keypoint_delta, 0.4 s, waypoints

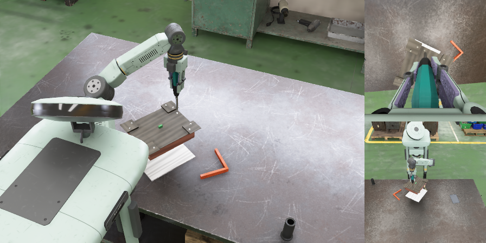R -39 1101 1380, 0 100 -1, 87 0 -49, 27. Base. Camera 1448, -1 69 73, 100 1 0

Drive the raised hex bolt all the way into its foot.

R477496526525500489477501513 B500500500
